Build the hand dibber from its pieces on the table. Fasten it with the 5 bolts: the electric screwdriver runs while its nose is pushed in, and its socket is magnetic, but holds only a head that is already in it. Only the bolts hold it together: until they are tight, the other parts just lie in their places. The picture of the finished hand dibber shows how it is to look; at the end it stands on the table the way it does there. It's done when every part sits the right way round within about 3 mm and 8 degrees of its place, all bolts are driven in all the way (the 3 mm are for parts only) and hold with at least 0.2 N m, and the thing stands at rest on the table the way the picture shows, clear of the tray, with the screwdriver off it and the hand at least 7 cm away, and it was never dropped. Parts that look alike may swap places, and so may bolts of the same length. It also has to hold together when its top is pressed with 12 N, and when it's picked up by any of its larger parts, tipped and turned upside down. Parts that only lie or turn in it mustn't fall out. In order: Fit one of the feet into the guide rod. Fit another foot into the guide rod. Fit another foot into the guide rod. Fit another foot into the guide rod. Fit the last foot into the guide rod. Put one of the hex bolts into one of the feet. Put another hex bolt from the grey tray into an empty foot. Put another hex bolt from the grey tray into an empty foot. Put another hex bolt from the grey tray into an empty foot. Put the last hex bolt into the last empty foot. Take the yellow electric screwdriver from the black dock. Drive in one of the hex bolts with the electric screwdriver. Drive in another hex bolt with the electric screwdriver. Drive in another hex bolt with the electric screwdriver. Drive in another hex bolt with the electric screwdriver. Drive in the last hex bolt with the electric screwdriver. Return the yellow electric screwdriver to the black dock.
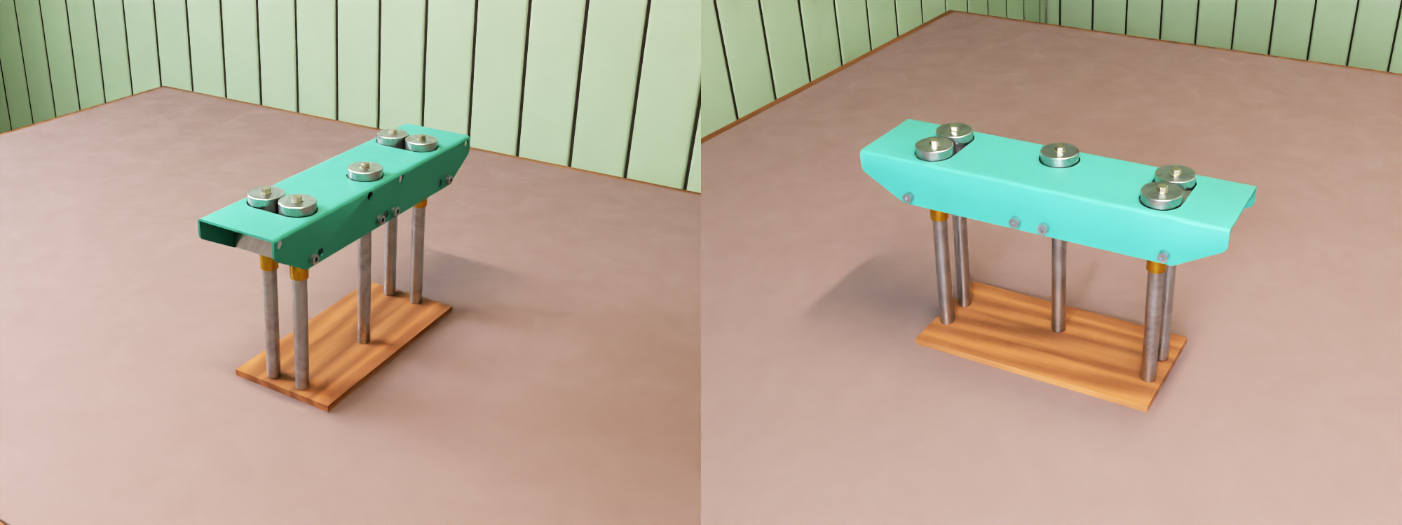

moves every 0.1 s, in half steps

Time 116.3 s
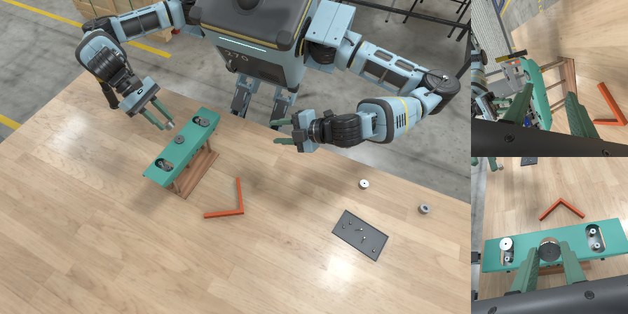C558 R448664383559575469453500412030e385646467 L529674381425553539522576439043e638647396

R487510462519500535500 L601530465482504479500
R485512464517500536500 L601532465482506481500
R485512464517500536500 L603532464482506481500
R487512464519500535500 L603530464482506479500e519488537
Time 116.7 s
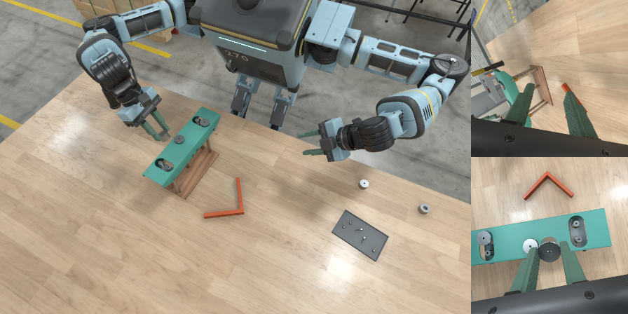C558 R445667375537591481453500412030e394637453 L551680374435568534529564429043e644642406

R487514464519500535500e558460442 L605530462484506479505
R488516466517500536500 L603530463484506481500e513492528
R486514466516500534500 L605530462484506479500
R488530470518500531500 L605532462484508479500
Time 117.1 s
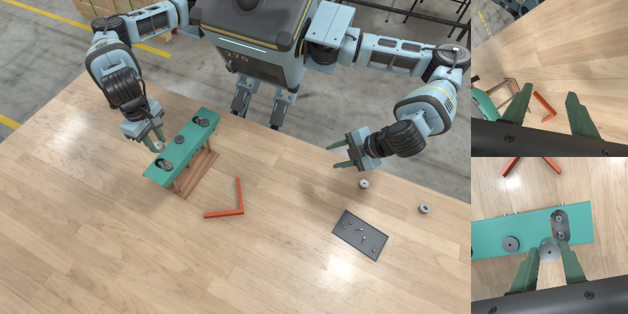C558 R442670367512599494453501412030e408630441 L573687366448581527535549420048e648640413

R492532469513500526500 L604528460484508479500
R496538480507500517500 L603528464484508479500
R497534494 L602526467484506479503
R498520500 L604526466486506478500
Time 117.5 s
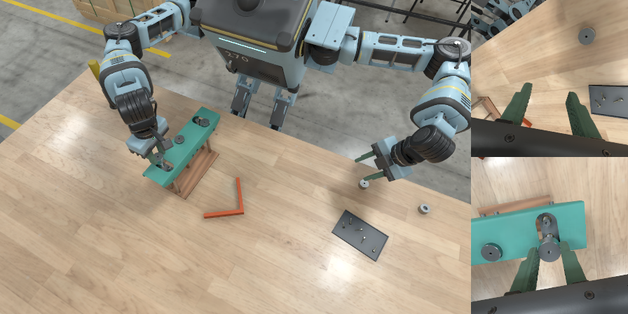C558 R441677363499600501453500412030e416631435 L596692358462590520536534413051e649637417

R500508500 L603528465486508478495e503500507
L605530464486508478500
L603530464486508478500
L604532466486508478500
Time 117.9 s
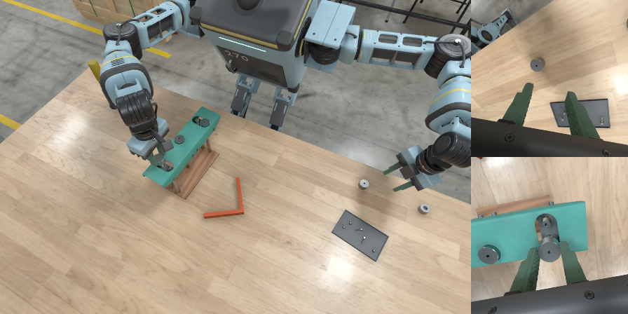C558 R441678363499600500453500412030e416632435 L618699351477597512536520409046e649637418

L604534466486508478500
L601540465486508478500
L597542466488508478500
L586546468488506480500
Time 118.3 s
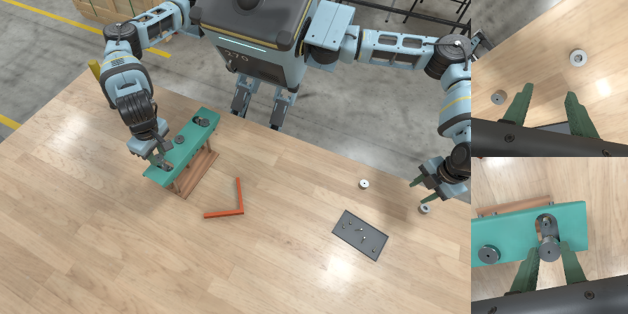C558 R441678363499600500453500412030e416632435 L640706344493600504532506405046e649637417

L572550470491504485500
L543548480494504491500
L516538489497502496500
L501522496
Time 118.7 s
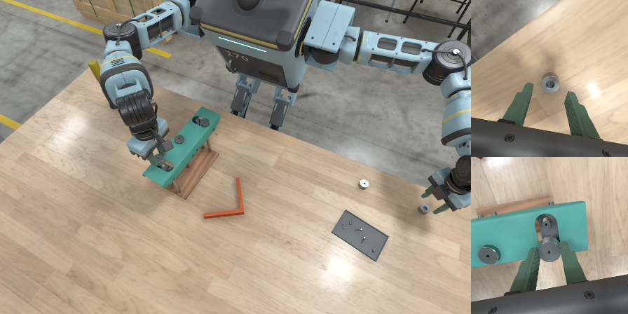C558 R441678363499600500453500412030e416632435 L651716340500600500530500404046e648639413

hold
L500502498
hold
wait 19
R498500500500500498500
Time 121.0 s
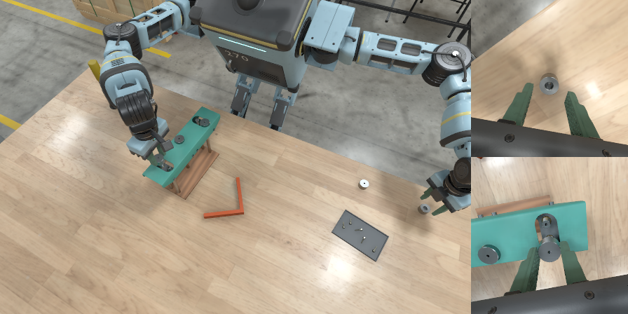C558 R441678363499600500453500412030e416632435 L650717339500600500530500405046e647639413

R498502500
R500506500
R500508500
R500506500
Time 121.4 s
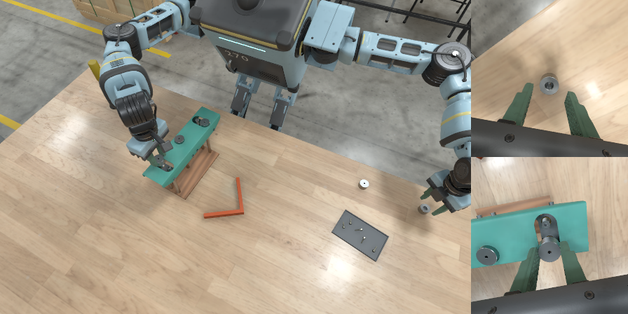C558 R440679363500600500453500412030e415632435 L650717339500600500530500405046e647639413

R500504500
R500504500
R500504500
R498504500
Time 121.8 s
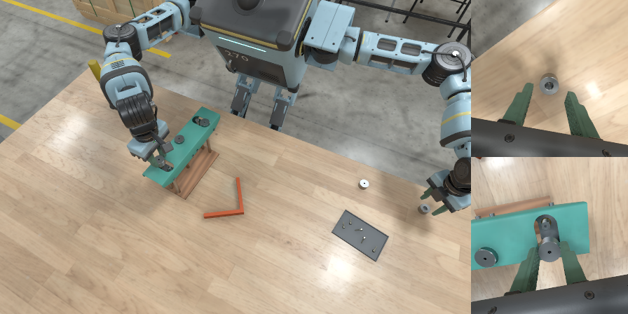C558 R441680363500600500453500412030e415633435 L650717339500600500530500405046e647639413

R498502500
hold
R498502500
hold
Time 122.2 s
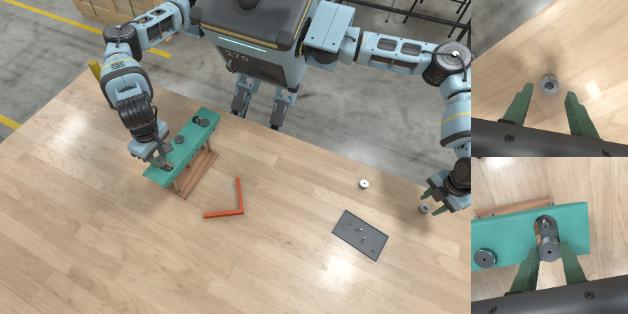C558 R441681363501600500453500412030e415633435 L650717339500600500530500405046e647639413

R498502500
R498502500
R498504500
R498504500
R498506500
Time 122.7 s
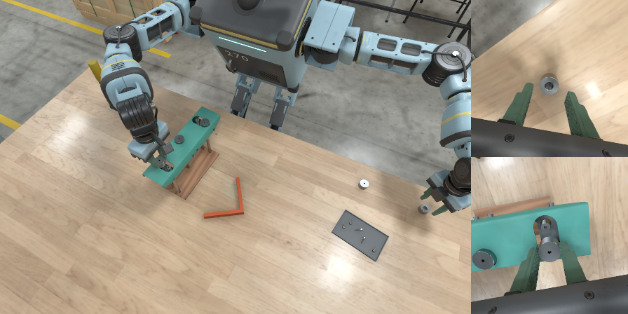C558 R441682363501600500453500412030e415634435 L650717339500600500530500405046e647639413

R498506500
R498506500
R498508500
hold
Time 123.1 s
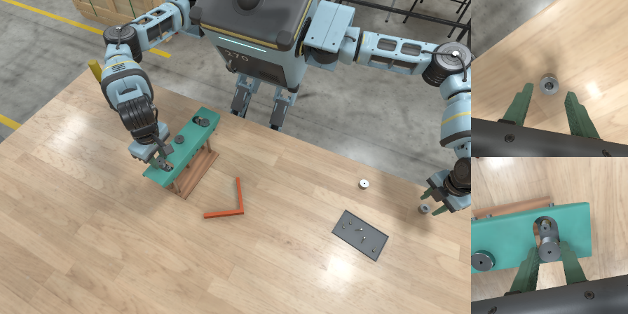C558 R440683363501600500453500412030e415634435 L651717339500600500530500405046e647639413

R498506502
R498500500
hold
hold
R498500500500500500500
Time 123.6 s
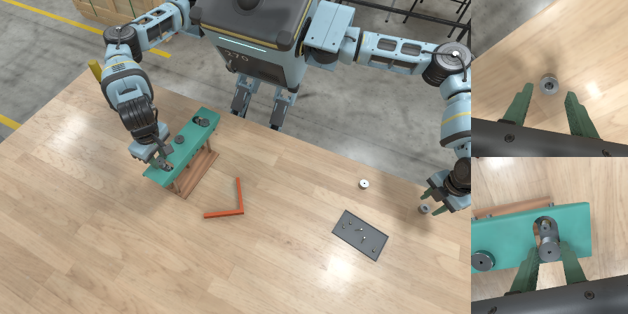C558 R440683363501600500453501412030e415634435 L650717339500600500530500405046e647639413

hold
hold
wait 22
L500504500
L500510500
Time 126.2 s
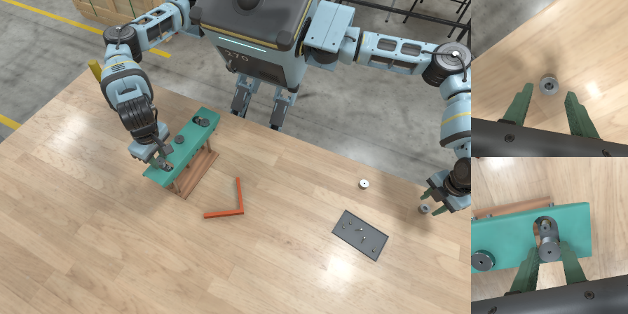C558 R440683363501600500453501412030e415634435 L651717339500600500530500405046e647639413

L500520502
L500528502
L500526500
L500518500
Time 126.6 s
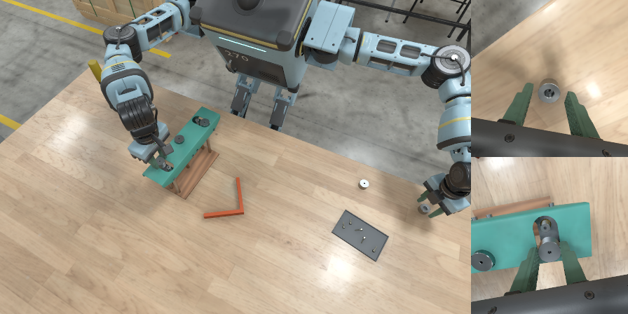C558 R440683363501600500453501412030e415634435 L651723339500600500530500405046e647640412

L500510500
hold
hold
L500498500500500498469
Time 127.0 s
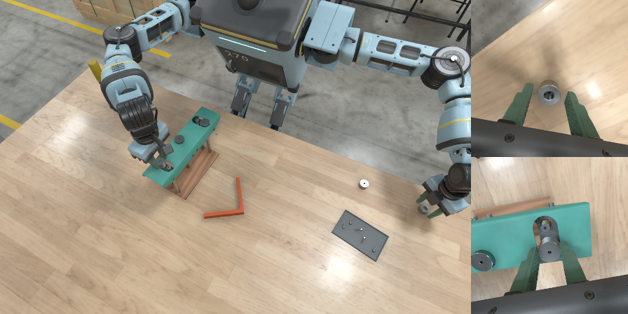C558 R440683363501600500453501412030e415634435 L651723339500600500530500404045e647641411

hold
L498498500500500500500
L498500500
hold
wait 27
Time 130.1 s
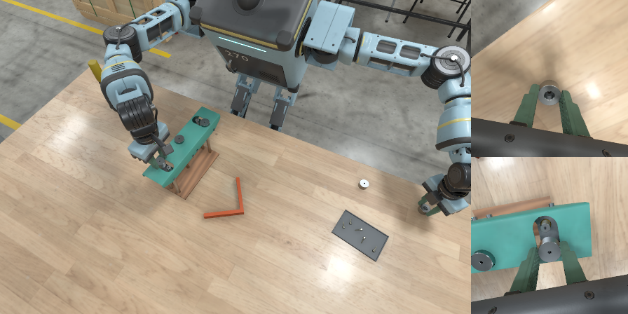C558 R440683363501600500453501412030e415634435 L651723339501600500530500405030e647641411

R498500500500500502514
R498500500500500502510
hold
hold
